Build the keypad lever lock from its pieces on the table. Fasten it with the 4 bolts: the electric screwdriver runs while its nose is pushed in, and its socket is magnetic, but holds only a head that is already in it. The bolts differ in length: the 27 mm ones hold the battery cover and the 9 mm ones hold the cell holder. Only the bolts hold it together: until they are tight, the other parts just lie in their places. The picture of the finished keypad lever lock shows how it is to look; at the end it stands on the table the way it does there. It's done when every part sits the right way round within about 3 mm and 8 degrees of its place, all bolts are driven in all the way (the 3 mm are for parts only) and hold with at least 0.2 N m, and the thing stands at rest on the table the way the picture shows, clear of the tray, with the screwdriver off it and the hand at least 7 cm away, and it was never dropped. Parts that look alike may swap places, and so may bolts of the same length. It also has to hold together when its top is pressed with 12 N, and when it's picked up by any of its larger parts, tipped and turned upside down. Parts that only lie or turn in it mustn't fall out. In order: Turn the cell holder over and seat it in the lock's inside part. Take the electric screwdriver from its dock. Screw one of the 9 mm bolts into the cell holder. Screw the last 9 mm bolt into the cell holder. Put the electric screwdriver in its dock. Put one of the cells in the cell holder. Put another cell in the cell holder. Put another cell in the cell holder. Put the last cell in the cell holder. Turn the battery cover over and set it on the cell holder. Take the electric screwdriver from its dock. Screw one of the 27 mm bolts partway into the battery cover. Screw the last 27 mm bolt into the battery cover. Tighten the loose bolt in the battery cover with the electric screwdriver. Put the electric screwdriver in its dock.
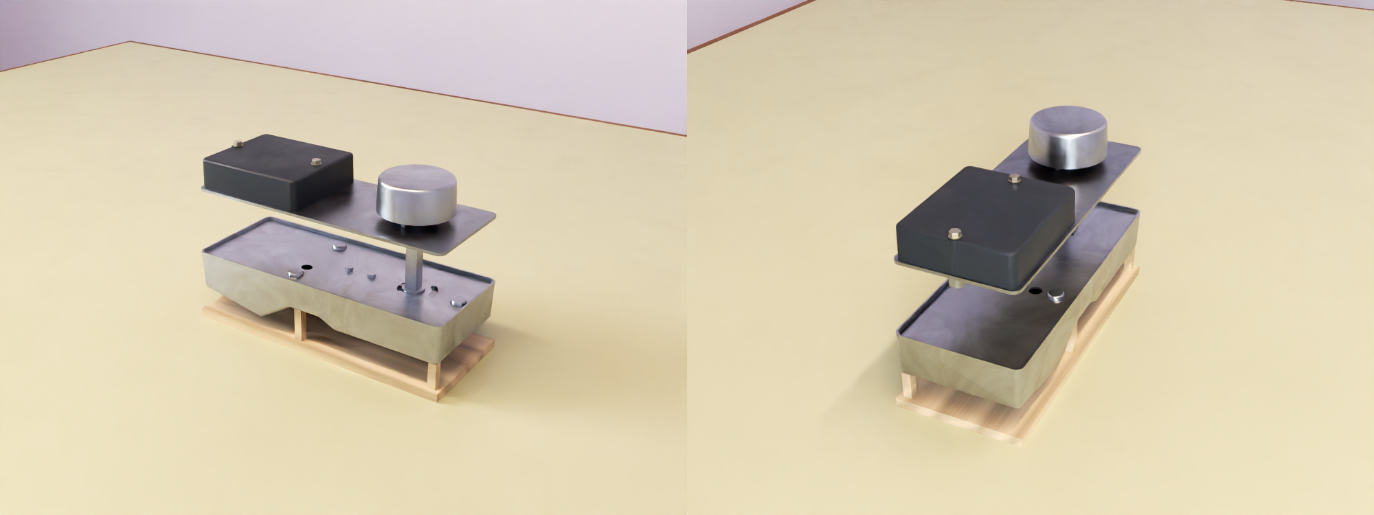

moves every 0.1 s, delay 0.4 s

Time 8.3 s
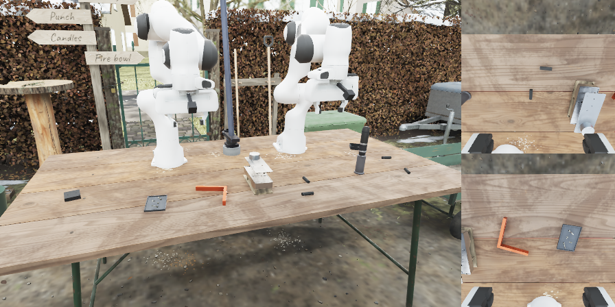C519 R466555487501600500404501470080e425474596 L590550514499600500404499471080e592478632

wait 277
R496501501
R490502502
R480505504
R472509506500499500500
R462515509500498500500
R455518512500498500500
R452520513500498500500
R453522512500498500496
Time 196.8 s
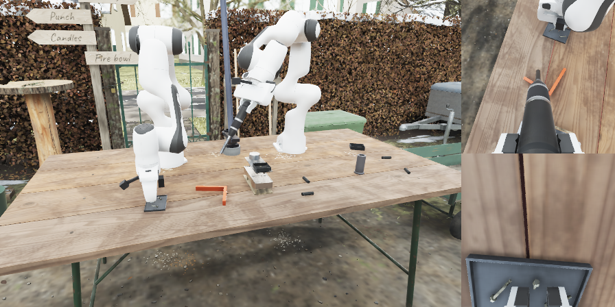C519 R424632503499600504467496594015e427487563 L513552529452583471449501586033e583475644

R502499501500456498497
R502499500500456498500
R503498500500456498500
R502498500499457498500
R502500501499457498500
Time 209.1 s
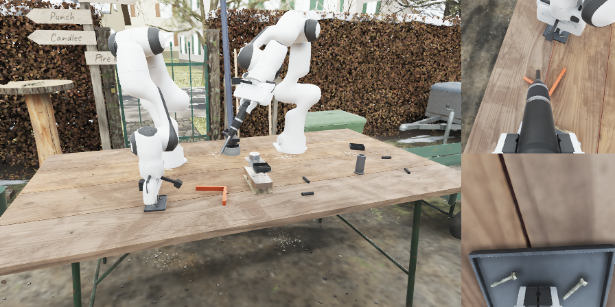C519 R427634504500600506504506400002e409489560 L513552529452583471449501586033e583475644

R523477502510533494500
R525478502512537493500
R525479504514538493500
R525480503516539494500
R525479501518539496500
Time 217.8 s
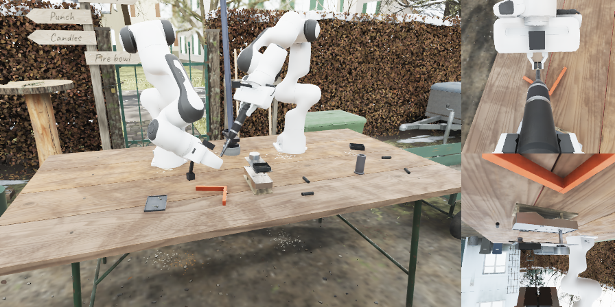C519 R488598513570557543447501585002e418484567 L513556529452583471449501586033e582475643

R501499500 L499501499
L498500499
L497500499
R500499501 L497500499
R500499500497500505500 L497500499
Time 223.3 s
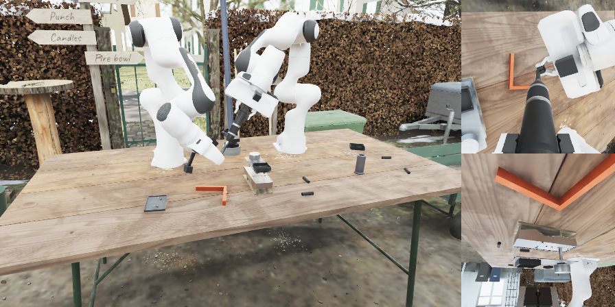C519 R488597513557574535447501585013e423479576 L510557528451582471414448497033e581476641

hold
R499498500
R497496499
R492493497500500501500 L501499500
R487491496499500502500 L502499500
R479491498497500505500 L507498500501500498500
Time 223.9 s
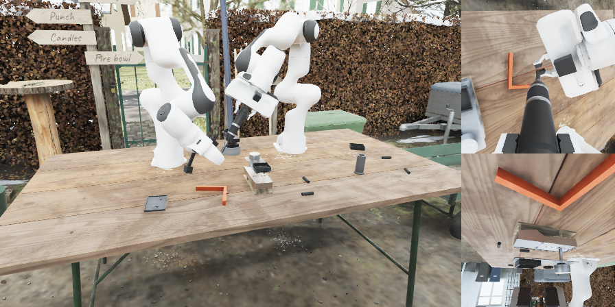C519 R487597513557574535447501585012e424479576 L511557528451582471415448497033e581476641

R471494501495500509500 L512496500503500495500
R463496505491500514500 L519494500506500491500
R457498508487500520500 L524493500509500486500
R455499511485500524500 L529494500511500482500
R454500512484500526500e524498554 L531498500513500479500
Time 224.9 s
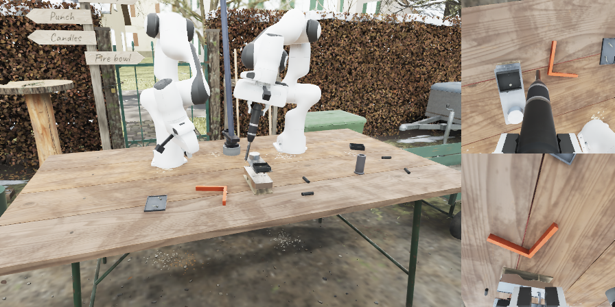C519 R456593517516598508447501585012e436474609 L528555528486599492402485489032e582476638

R497501501499500502500 L502508500
R500500500
L500500500
hold
hold
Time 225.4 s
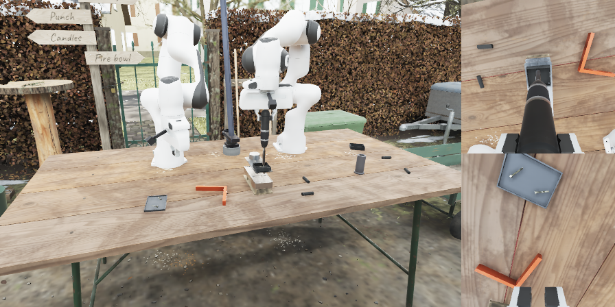C519 R447594519501600500447501585012e440475616 L534561528499600499401499488032e581478634

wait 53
L500499501
L500501502
L499502503
L499504503
L500503503
L501503502501500500500
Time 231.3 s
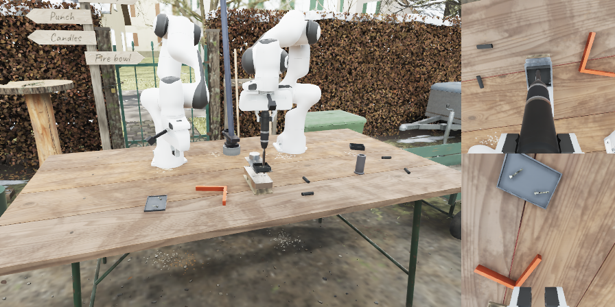C519 R447594519500600500447500585012e440475616 L534562529499600499401499488032e581478634

L500502501
L500503500
L500503500
L500505500
L500499500
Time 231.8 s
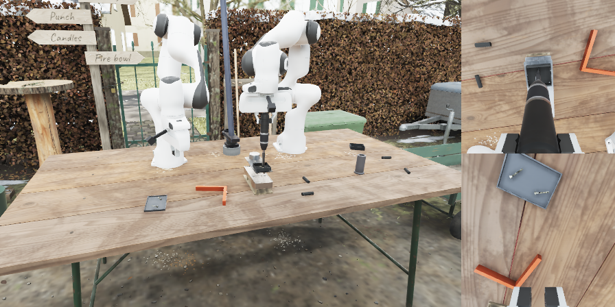C519 R447594519500600500447500585012e440475616 L534564530499600500401499488032e581478634

hold
hold
hold
hold
hold
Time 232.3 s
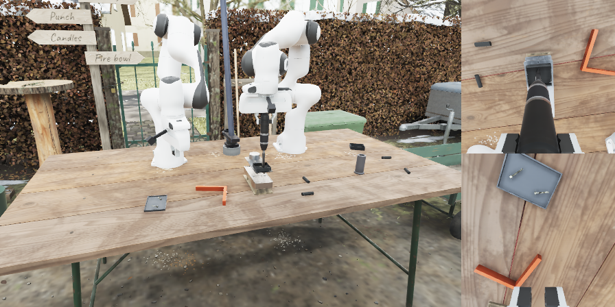C519 R447594519500600500447500585012e440475616 L534564530499600500401499488032e581478634

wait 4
L498499499
hold
L500500500
L503500501
L501500501
L498501501
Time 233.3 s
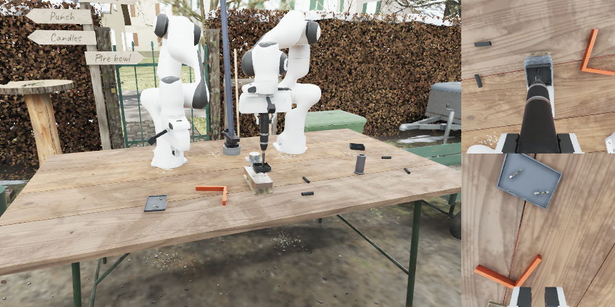C519 R447594519500600500447500585012e440475616 L533564530500600501401500488032e580478634

L499500500
L502500499
L501500501
L498501503
L497501502
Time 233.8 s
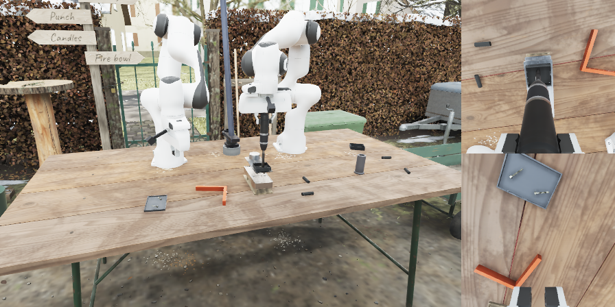C519 R447594519500600500447500585012e440475616 L533564530500600500401500488032e581478634

L500502499
hold
hold
hold
hold
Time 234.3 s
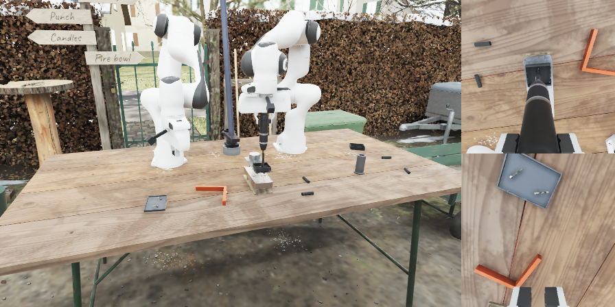C519 R447594519500600500447500585012e440475616 L533564530500600500401500488032e581478634

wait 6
L500501498
hold
L500501500
L501501503
L500501500499500500500
L498501497
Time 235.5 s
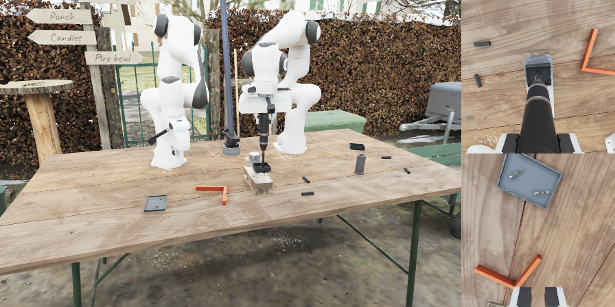C519 R447594519500600500447500585012e440475616 L533564530499600501401500488032e581478634

L500501498
L502500502
L500500501
L497500499
L499501499
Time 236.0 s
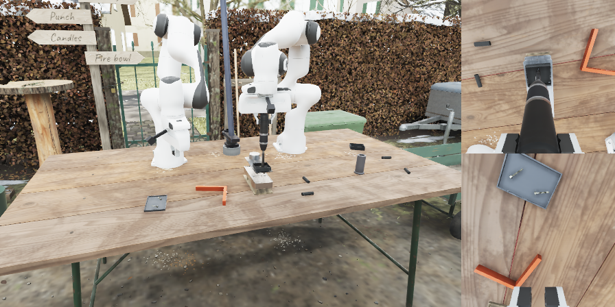C519 R447594519500600500447500585012e440475616 L533564530500600501401500488032e580478634

L503501500
L501500501
L498500501
L498500499
L502500496
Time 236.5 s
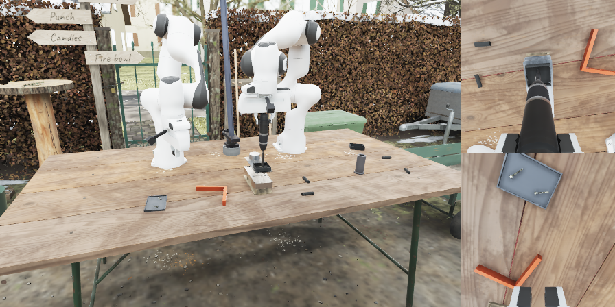C519 R447594519500600500447500585012e440475616 L534564530499600500401499488032e581478634

L502500498
L500500501
L499501502
hold
hold
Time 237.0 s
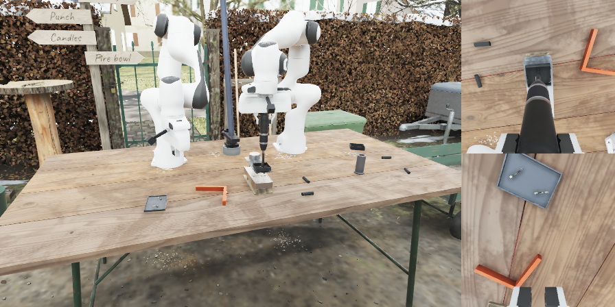C519 R447594519500600500447500585012e440475616 L534564529499600501401499488032e580478634

hold
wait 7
L500499500
L500497499
L501494498
L501492497
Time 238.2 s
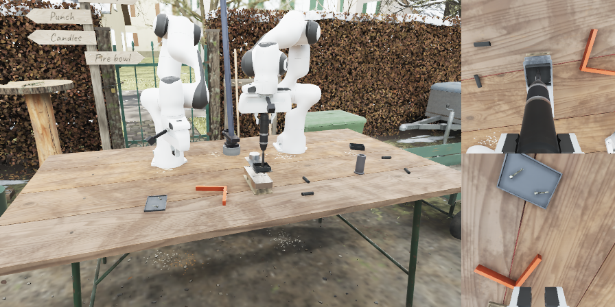C519 R447594519500600500447500585012e440475616 L533564530499600500401499488032e581478634

L501492496
L500494497
hold
hold
hold
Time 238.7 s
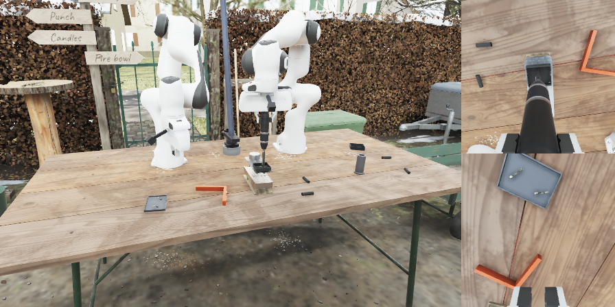C519 R447594519500600500447500585012e440475616 L534562529499600500401499488032e581478634

hold
hold
hold
hold
hold
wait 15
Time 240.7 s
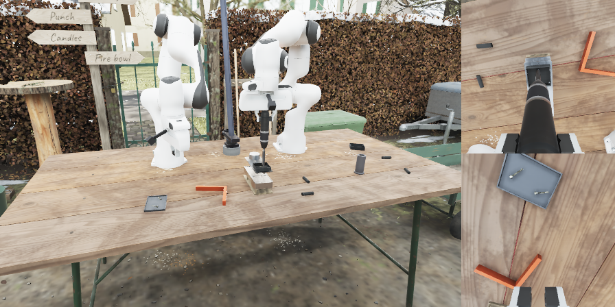C519 R447594519500600500447500585012e440475616 L534561529499600500401499488032e581478634

hold
hold
hold
hold
hold
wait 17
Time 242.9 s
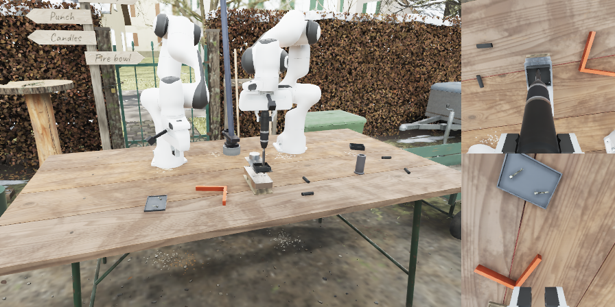C519 R447594519500600500447500585012e440475616 L534561529499600500401499488032e581478634

hold
hold
hold
hold
hold
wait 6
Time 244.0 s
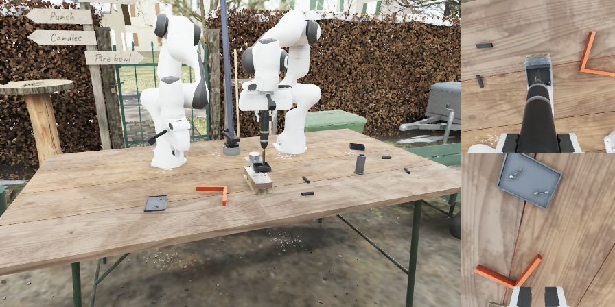C519 R447594519500600500447500585012e440475616 L534561529499600500401499488032e581478634

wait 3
L499501501
L499503502
L499504502
L500503501
L500503500
L500503500
L501503500
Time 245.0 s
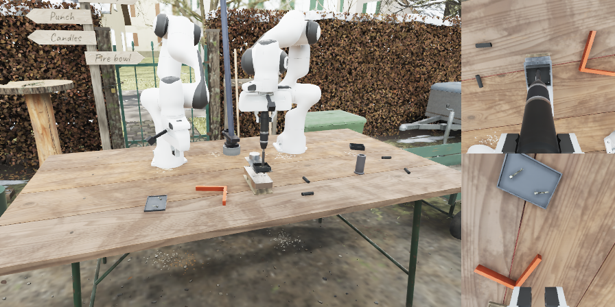C519 R447594519500600500447500585012e440475616 L534562529499600500401499488032e581478634

L501503500
L501504500
L500504500
L500499500
hold
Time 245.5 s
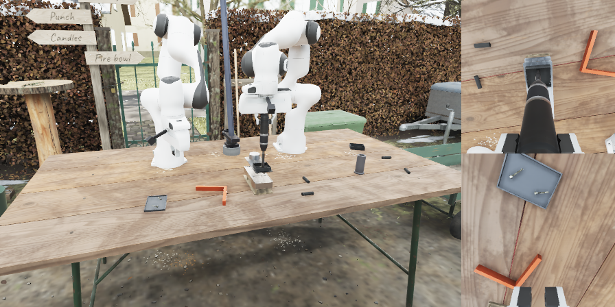C519 R447594519500600500447500585012e440475616 L534565529499600500401499488032e581478634

hold
hold
hold
hold
hold
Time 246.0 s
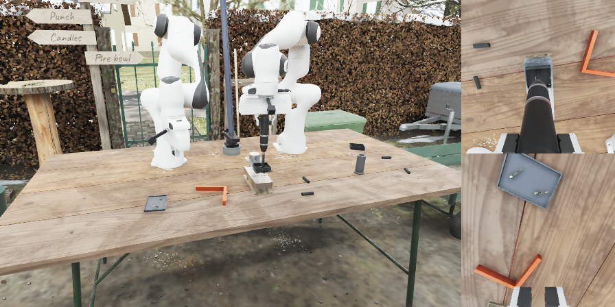C519 R447594519500600500447500585012e440475616 L534565529499600500401499488032e580478633

hold
hold
L500500500
L500502500
L500503500
L500504501
L500504501
L500504500
L500505500
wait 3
L501505501
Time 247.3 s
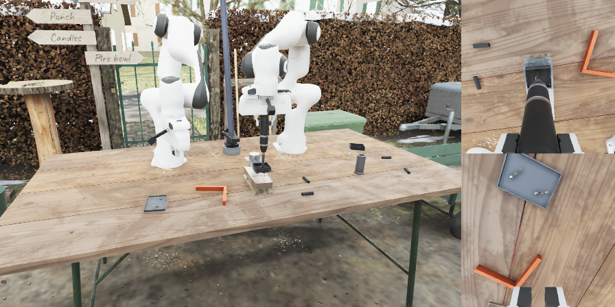C519 R447594519500600500447500585012e440475616 L534566529499600500401499488032e580478633

hold
hold
L500505500
hold
hold
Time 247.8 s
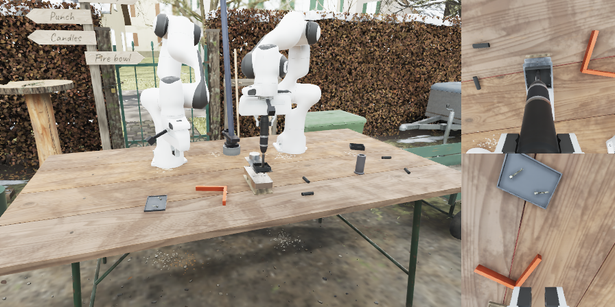C519 R447594519500600500447500585012e440475616 L534566529499600500401499488032e580478633

hold
hold
L500505501
hold
hold
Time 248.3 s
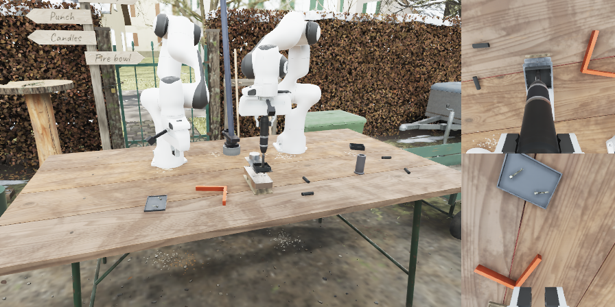C519 R447594519500600500447500585012e440475616 L534566529499600500401499488032e580478633

hold
hold
hold
L501505501
hold
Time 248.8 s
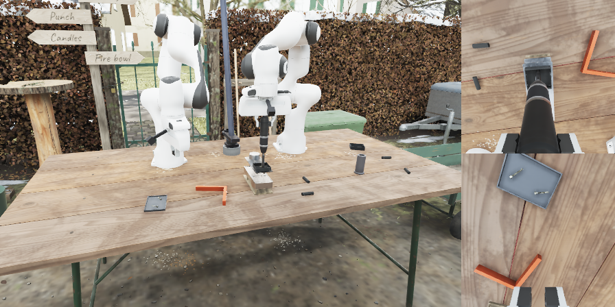C519 R447594519500600500447500585012e440475616 L534567529499600500401499488032e580478633

hold
hold
hold
L500505500
hold
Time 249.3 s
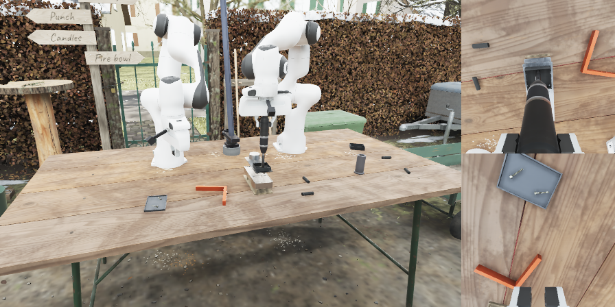C519 R447594519500600500447500585012e440475616 L534567529499600500401499488032e580478633

hold
hold
L501505501
hold
hold
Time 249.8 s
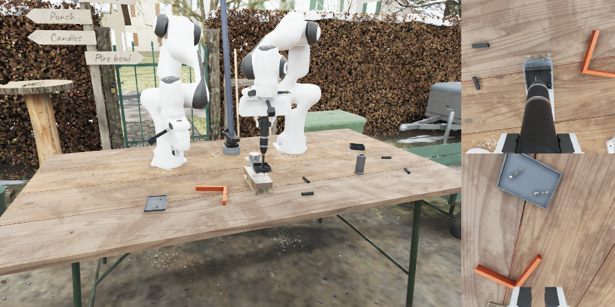C519 R447594519500600500447500585012e440475616 L534567529499600500401499488032e580478633

hold
hold
hold
hold
hold
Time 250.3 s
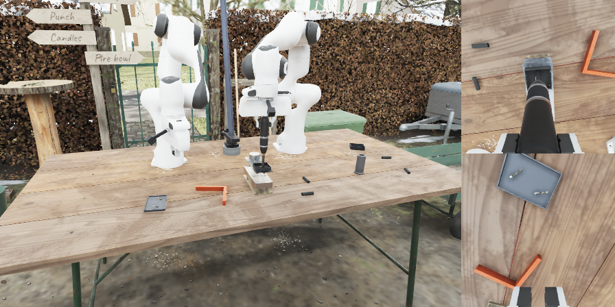C519 R447594519500600500447500585012e440475616 L534567529499600500401499488032e580478633

Le504501497
hold
hold
hold
hold
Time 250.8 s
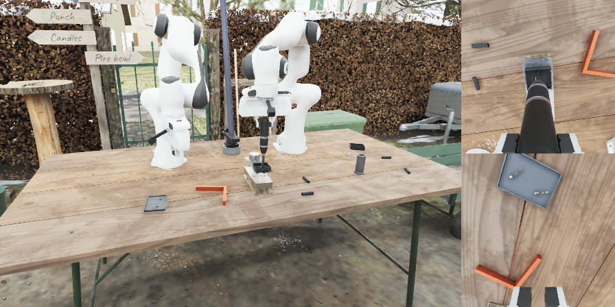C519 R447594519500600500447500585012e440475616 L534567529499600500401499488032e581478632

hold
hold
hold
hold
hold
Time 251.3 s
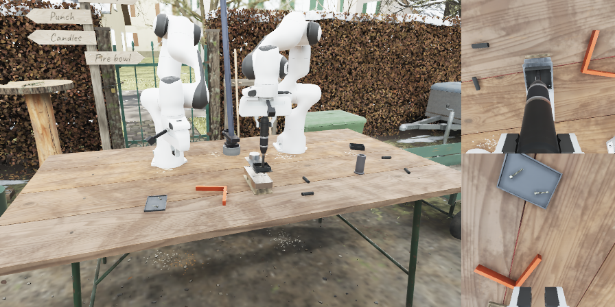C519 R447594519500600500447500585012e440475616 L534567529499600500401499488032e581478632

hold
hold
hold
hold
hold
hold
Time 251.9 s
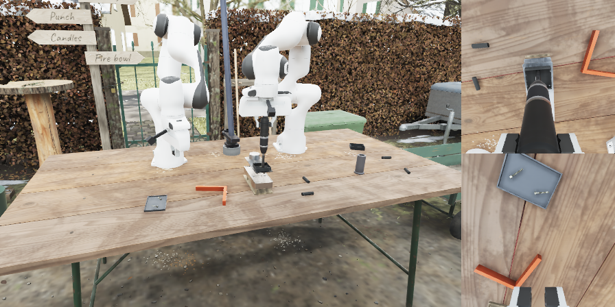C519 R447594519500600500447500585012e440475616 L534567529499600500401499488032e581478632

hold
hold
hold
hold
hold
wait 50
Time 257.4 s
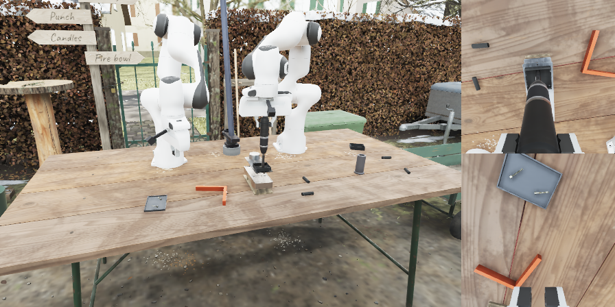C519 R447594519500600500447500585012e440475616 L534567529499600500401499488032e581478632

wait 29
L500504501
L500502500
L499500500
L500496501
L501490502
L504481503
L508471504
L514464506
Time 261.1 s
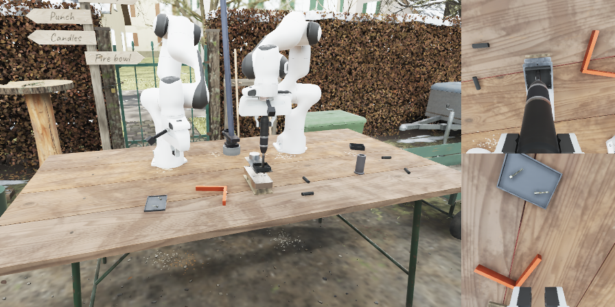C519 R447594519500600500447500585012e440475616 L534567529499600500401499488032e581478632

L521462509
L530465511
L537470514
L544475517
L548479519
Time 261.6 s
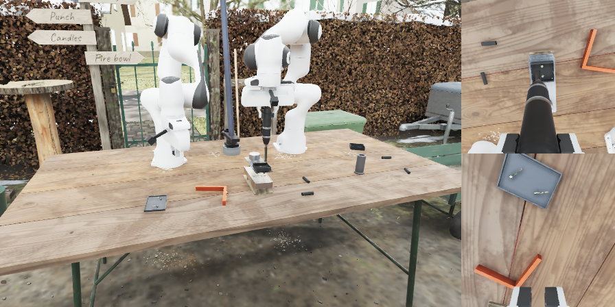C519 R447594519500600500447500585012e440475616 L538554531499600500401499489032e584476641

L549485521
L548491522
L551496521
L553499519
L551500519
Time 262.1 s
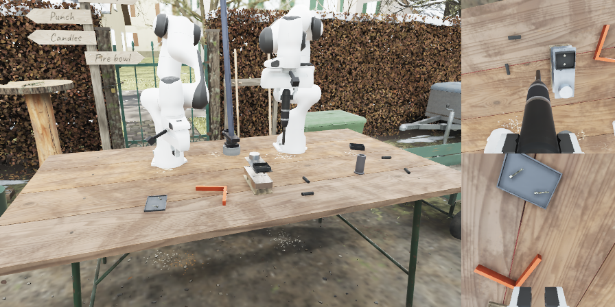C519 R447594519500600500447500585012e440475616 L560540540499600499401499489032e590473657

L548501518
L549503518
L551506519
L551508521
L550509522
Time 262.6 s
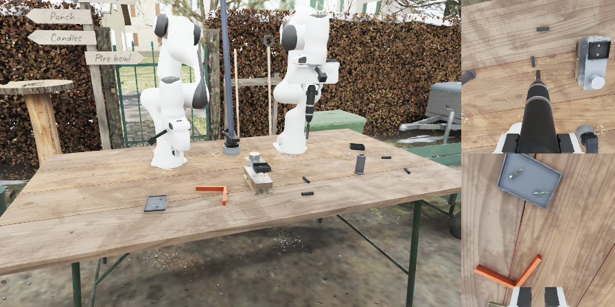C519 R447594519500600500447500585012e440475616 L587539550499600500401499489032e594473670

L549509522
L548510521
L549512520
L549513520
L548514520
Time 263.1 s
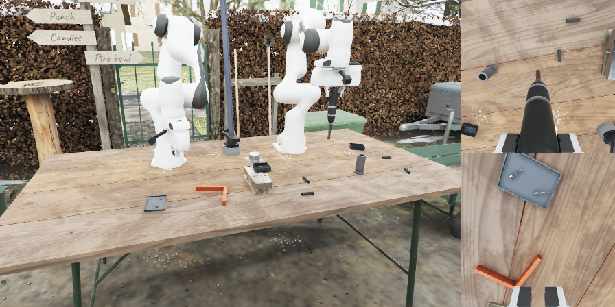C519 R447594519500600500447500585012e440475616 L613544561499600500401499489032e596475679

L547515519
L545517518
L540519515
L531523511
L522527508
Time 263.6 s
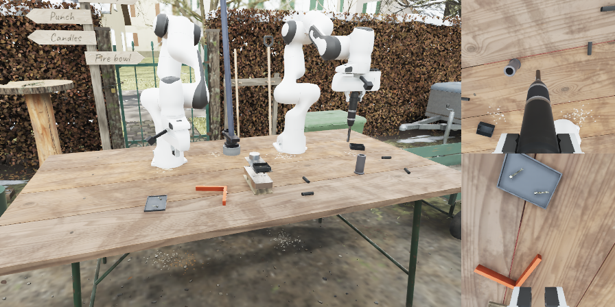C519 R447594519500600500447500585012e440475616 L639551572499600500401499489032e597475681

L512532504
L505534501
L501535500
L500533500
L500530500
